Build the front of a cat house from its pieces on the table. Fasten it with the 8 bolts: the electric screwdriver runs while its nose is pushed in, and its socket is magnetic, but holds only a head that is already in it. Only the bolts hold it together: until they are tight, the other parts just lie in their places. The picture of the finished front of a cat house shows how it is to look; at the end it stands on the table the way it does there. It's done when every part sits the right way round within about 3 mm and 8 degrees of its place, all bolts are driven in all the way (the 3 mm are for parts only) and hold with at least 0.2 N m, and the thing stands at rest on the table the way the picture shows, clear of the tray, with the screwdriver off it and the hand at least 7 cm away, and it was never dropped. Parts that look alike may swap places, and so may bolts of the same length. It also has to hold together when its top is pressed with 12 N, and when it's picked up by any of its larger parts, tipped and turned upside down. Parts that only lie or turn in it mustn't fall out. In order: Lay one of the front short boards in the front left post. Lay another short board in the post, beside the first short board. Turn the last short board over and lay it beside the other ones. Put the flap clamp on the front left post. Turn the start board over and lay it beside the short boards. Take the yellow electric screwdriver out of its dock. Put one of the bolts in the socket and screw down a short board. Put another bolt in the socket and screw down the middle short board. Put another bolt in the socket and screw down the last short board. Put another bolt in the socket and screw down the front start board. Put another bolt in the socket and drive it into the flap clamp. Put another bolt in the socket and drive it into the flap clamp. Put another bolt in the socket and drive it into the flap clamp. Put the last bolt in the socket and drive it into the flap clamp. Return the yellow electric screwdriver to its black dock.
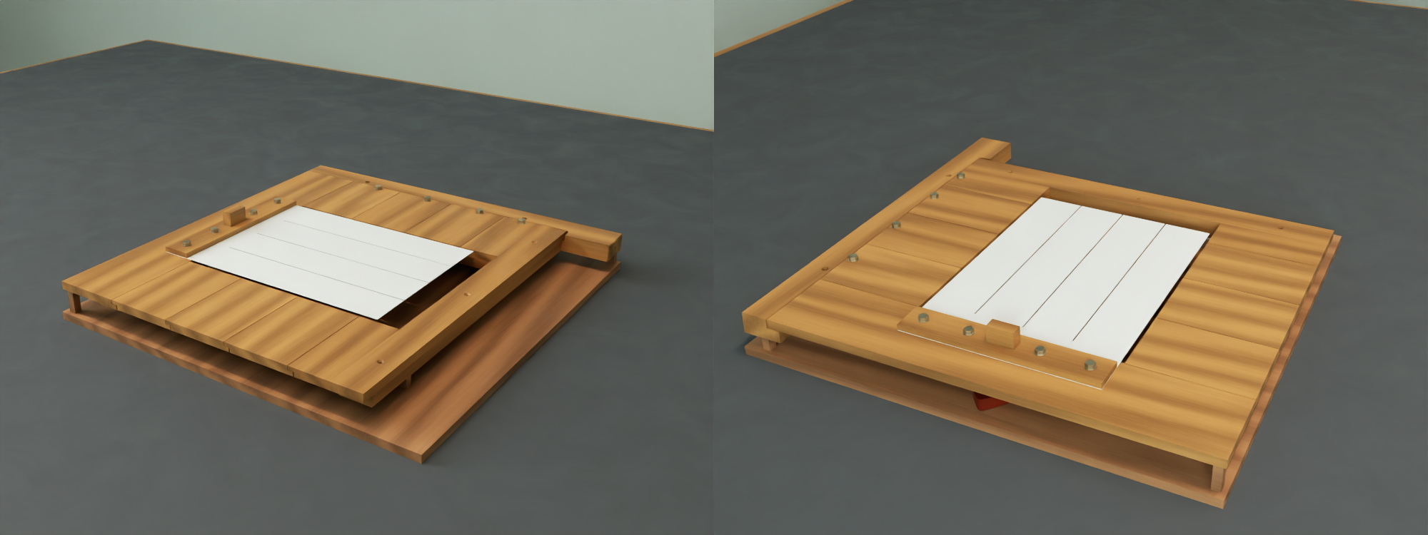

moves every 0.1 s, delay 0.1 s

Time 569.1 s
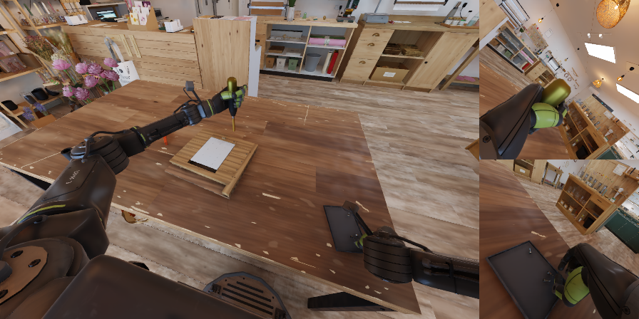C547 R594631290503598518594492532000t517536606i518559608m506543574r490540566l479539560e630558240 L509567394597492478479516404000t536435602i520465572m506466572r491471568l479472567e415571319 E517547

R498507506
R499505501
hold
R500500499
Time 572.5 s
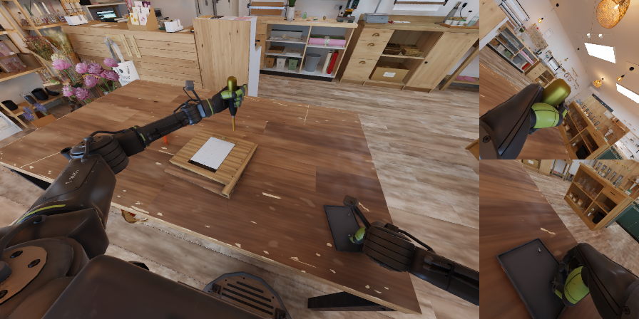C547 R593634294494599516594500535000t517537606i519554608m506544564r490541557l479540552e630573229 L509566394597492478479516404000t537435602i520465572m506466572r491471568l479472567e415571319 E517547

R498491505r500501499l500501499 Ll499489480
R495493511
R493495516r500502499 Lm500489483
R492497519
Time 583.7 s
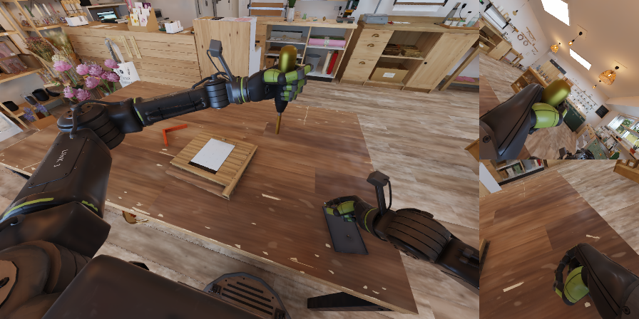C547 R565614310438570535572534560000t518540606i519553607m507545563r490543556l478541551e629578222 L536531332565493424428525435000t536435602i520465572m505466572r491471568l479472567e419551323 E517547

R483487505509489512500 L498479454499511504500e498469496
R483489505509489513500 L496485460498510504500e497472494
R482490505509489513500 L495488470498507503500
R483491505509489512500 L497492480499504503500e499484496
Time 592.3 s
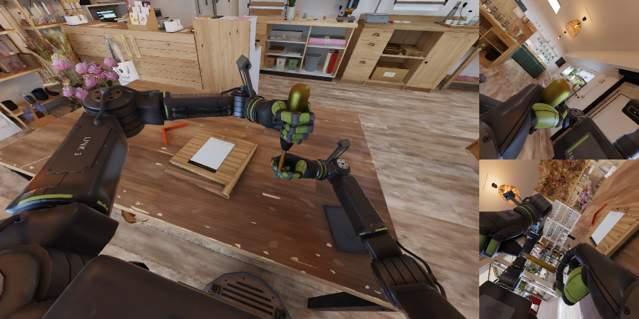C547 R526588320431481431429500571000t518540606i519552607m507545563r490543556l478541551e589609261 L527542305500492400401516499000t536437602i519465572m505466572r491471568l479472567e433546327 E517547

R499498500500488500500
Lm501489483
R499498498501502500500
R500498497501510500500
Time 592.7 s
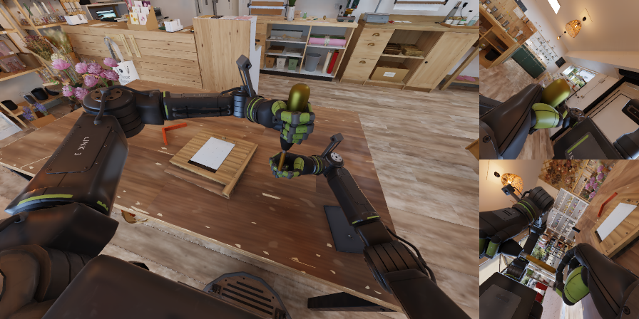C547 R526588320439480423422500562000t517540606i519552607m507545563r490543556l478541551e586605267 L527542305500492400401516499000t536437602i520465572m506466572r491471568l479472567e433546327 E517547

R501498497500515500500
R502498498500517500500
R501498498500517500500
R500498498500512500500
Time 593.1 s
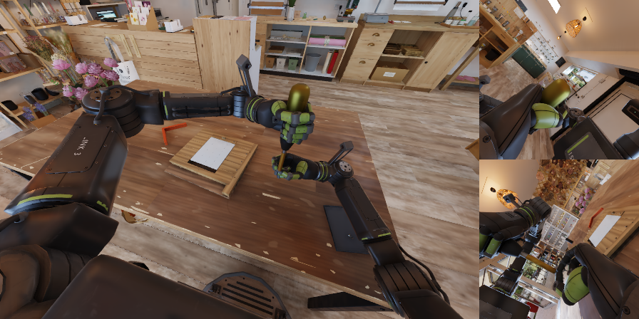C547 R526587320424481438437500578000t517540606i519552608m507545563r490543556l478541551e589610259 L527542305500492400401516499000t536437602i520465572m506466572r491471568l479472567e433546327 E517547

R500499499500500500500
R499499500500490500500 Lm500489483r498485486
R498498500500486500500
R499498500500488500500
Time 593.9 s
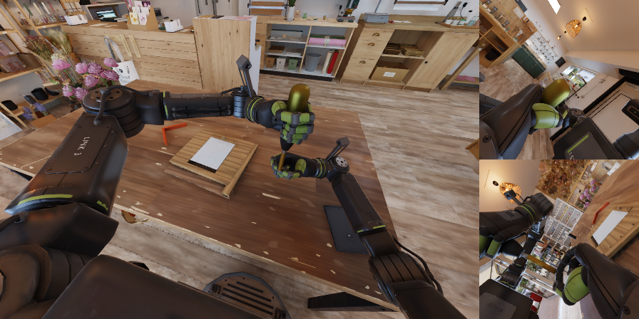C547 R526587320432481430428499570000t518540606i519552607m507545563r490543556l478541551e588608263 L527542305500492400401516499000t536437602i520465572m506466572r491471568l479472567e433546327 E517547

Re471515500
Lm499489483
hold
R500498498500500500500
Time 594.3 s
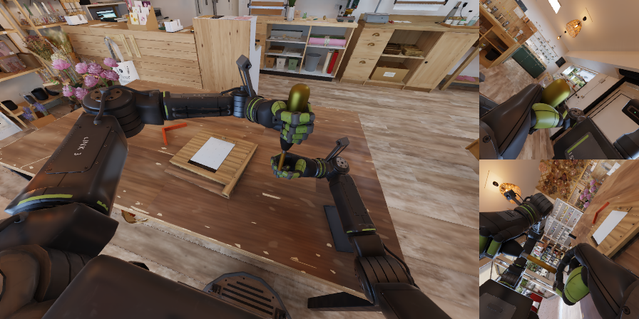C547 R526587320431481430429499570000t518540606i519552607m507545563r490543556l478541551e581612262 L527542305500492400401516499000t536437602i520465572m505466572r491471568l479472567e433546327 E517547

hold
hold
R500499499
Lm500489483
R499499499500497500500t501505497i501495497
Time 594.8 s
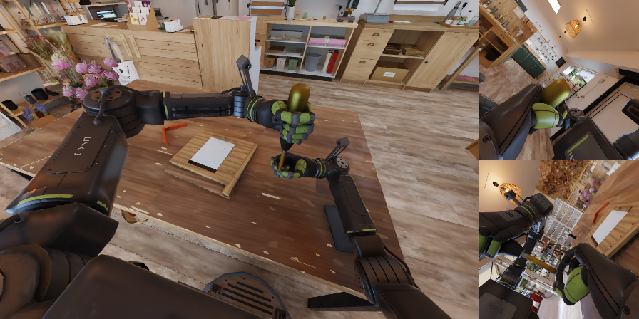C547 R526587320431480430429499570000t518540606i519552607m507545563r490543556l478541551e581612262 L527542305500492400401516499000t536437602i520465572m505466572r491471568l479472567e433546327 E517547

R499499499500491500500
R499498499500485500500t501506497
R499498500500483500500
hold
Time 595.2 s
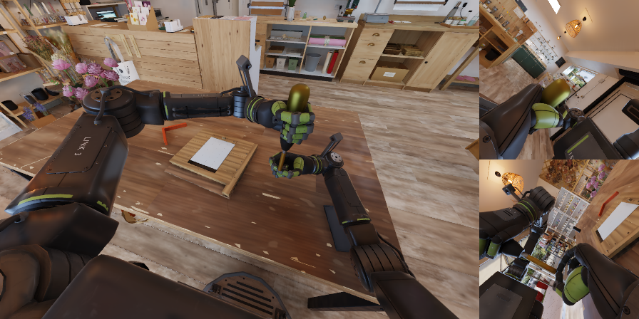C547 R526587320443480420419500558000t518540606i520552607m507545563r490543556l478541551e579609268 L527542305500492400401516499000t536437602i520465572m505466572r491471568l479472567e433546327 E517547

R500498498501504500500 Lr499485487
R501498497501515499500 Lm501489483
R502499497500519499500
R502499497500519500500
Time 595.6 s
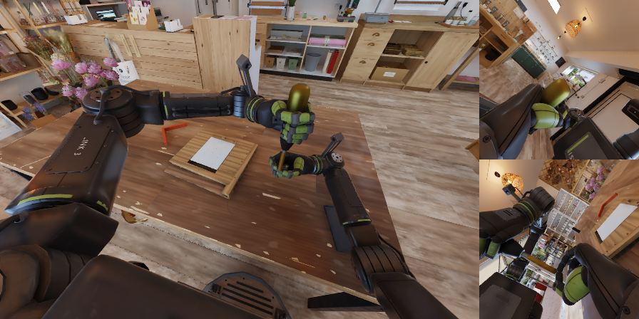C547 R526587320436481425424500565000t518540606i520552607m507545563r490543556l478541551e579609267 L527542305500492400401516499000t536437602i520465572m506466572r492471568l479472567e433546327 E517547

R501499498500519500500
R501498498500519500500
R501498498501518500500
R500499498501511500500
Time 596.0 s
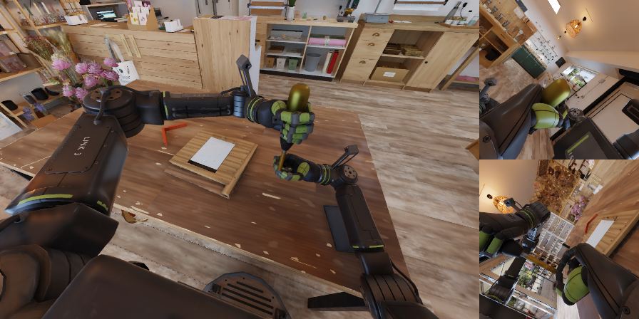C547 R526587320418481446445500583000t518540606i520552607m507545563r490543556l478541551e582617254 L527542305500492400401516499000t536437602i520465572m506466572r492471568l479472567e433546327 E517547

R499499499500497500500 Lm500489483
R499499500499488500500 Lr498485486
R499499500500489500500
hold
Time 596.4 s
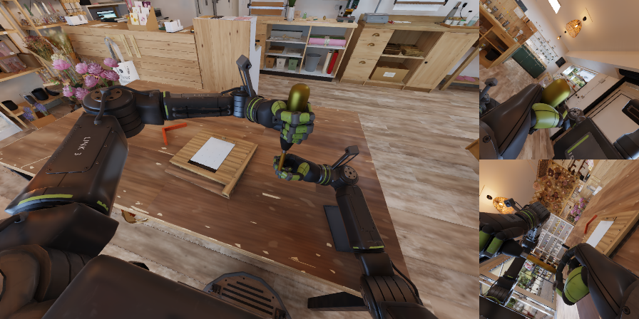C547 R526587320421481442441500581000t518540606i520552607m507545563r490543556l478541551e582617254 L527542306500492400401516499000t536437602i520465572m506466572r492471568l479472567e433546327 E517547

R500498498500503500500 Li502492483
Lm499489483l500489481
R500498499500497500500
R499499500500489500500
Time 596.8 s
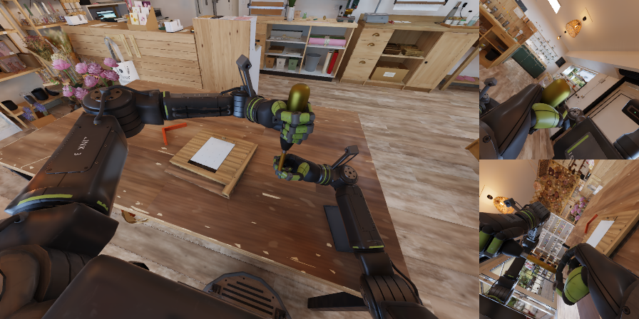C547 R526587320420481443442500581000t518540606i520552607m507545563r490543556l478541551e582617254 L527542305500492400401516499000t536437602i520465572m505466572r491471568l479472567e433546327 E517547

R498499501500485500500
R498499500500484500500
R499498499500483500500
R499498498501489500500 Ll499489480
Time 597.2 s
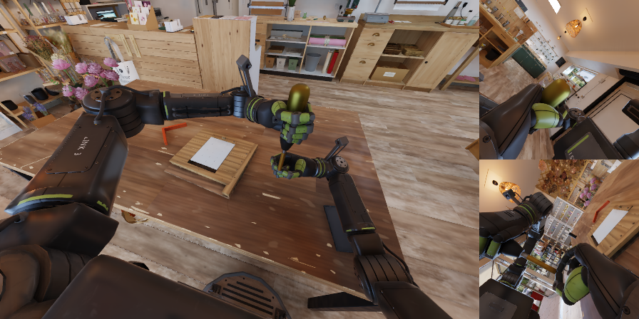C547 R526587320435480427425500567000t518540606i520552607m507545563r490543556l478541551e580612263 L527542305500492400401516499000t536437602i520465572m505466572r491471568l479472567e433546327 E517547

R500498498501501500500
R501499498500510500500i500495498 Lm500489483
R501498498500514500500 Lr498485487
R501498498500512500500
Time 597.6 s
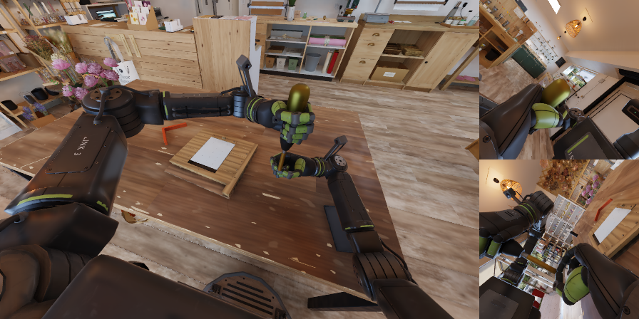C547 R526587320433480429427500569000t518540606i519552607m507545563r490543556l478541551e580611264 L527542305500492400401516499000t536437602i520465572m505466572r491471568l479472567e433546327 E517547

R501499498500507500500
hold
hold
hold
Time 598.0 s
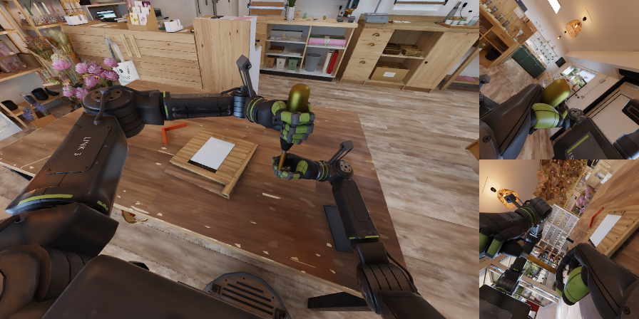C547 R526587320426480435434500575000t518540606i519552608m507545563r490543556l478541551e581614259 L527542305500492400401516499000t536437602i520465572m505466572r491471568l479472567e433546327 E517547

Re481505503 Lm501489483
hold
hold
hold
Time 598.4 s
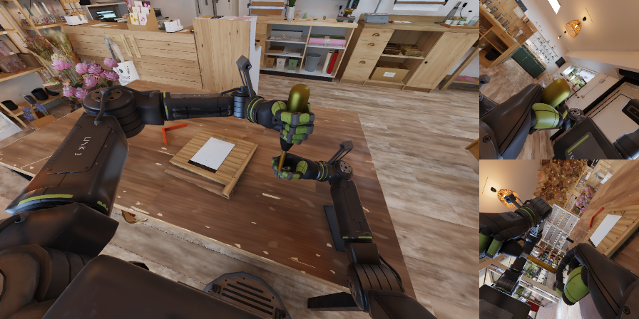C547 R526587320426480435434500575000t518540606i519552608m507545563r490543556l478541551e576616259 L527542305500492400401516499000t536437602i520465572m506466572r491471568l479472567e433546327 E517547

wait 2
Ll499489481
Lm500489483
hold
Rt501505497
R499501499501499500500i501496498e505497502
R499502499500498500500 Lr498485486
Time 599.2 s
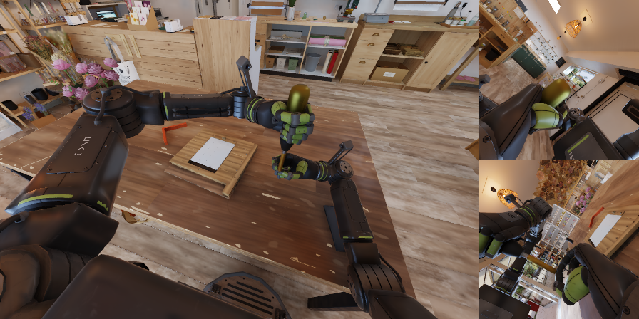C547 R526587320427481435434499575000t518540606i519552608m507545563r490543556l478541551e576616259 L527542305500492400401516499000t536437602i520465572m506466572r491471568l479472567e433546327 E517547

R500504499500498500500t500505497e507496502
R500504498
R500504499500499500500e506496502 Lm499489483
hold
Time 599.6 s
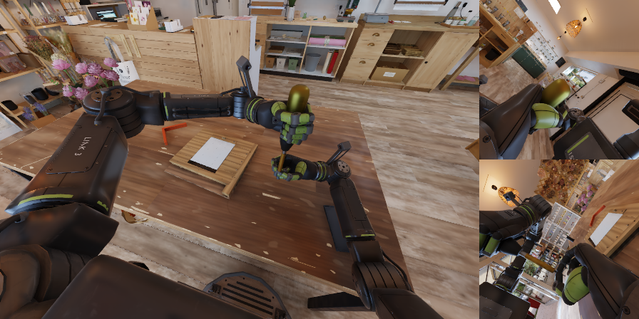C547 R526589320428481433432499573000t518540606i519552608m507545563r490543556l478541551e579615260 L527542306500492400401516498000t536437602i520465572m506466572r491471568l479472567e433546327 E517547

R500501499500499500500e506496502
hold
hold
hold
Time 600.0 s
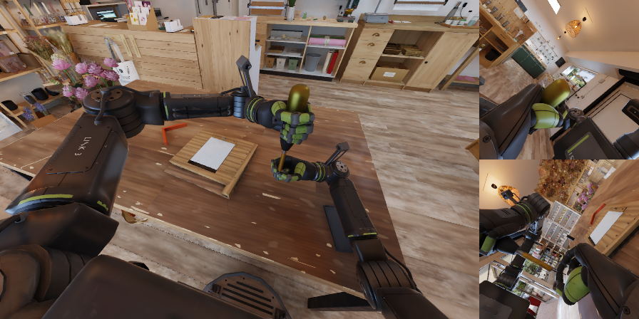C547 R526590320429480432431499572000t517541606i520551607m507545563r490543556l478541551e581613260 L527542306500492400401516499000t536437602i520465572m505466572r491471568l479472567e433546327 E517547

Rt501503499m500500501r500500501 Lm500489483
Rm500500502l501500501
Rt501504498r500500502 Ll500489480
hold
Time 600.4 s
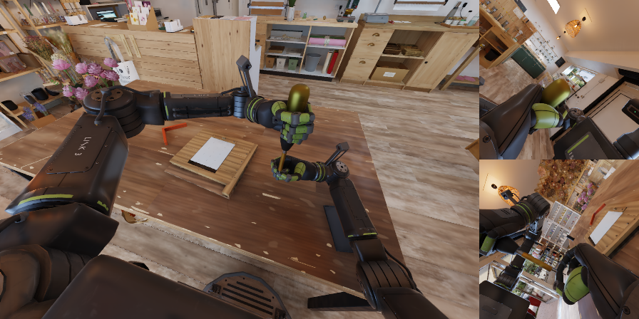C547 R526590320429480432431499572000t517541606i520551607m507545564r490542557l479541552e581613260 L527542305500492400401516499000t536437602i520465572m505466572r491471568l479472567e433546327 E517547

Rm500500501l500499501
hold
Lm501489483
hold
hold
hold
Ll499489480
hold
hold
Lm500489483r498485487
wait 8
Lm499489483
hold
hold
hold
hold
hold
R500499499 Lm500489483
Rt501501499i500500499m500499502r500499502l501500502
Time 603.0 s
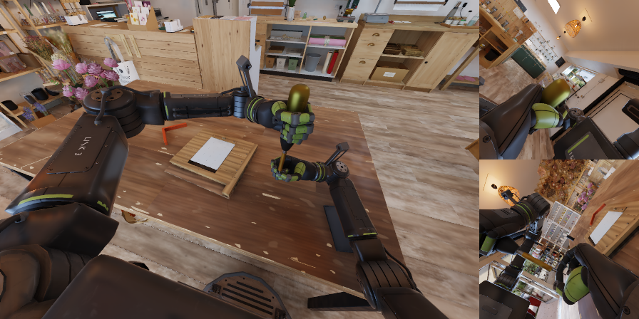C547 R526590320429480432431499572000t517541606i520551607m507545565r490543558l478540553e581613260 L527542305500492400401516499000t536437602i520465572m505466572r491471568l479472567e433546327 E517547

Rt500495500i499506500m500499505r500498504l500500502
Rt500491501i498510500m499500506r500498507l501499505
Rt500491501i498509501r500499505l500500503
Rt500495500i499505501m500500502r500499503l500500503
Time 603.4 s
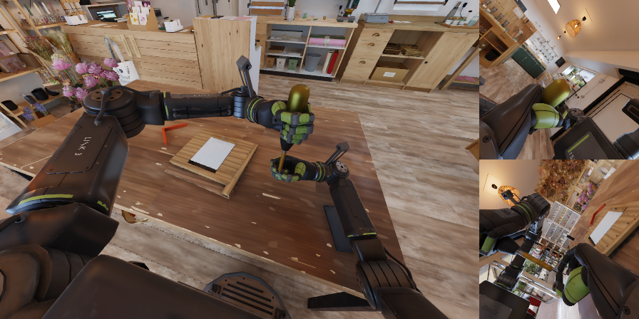C547 R526590320429480432431499572000t517537606i519556607m506544570r490540562l478540555e581613260 L527542305500492400401516499000t536437602i520465572m505466572r491471568l479472567e433546327 E517547

Rm500500502r500500502l500500502 Lm501489483
Rm500500502l501499502
Rm500500502l500499501
R502501500
R504502503e506495504 Lr499485486
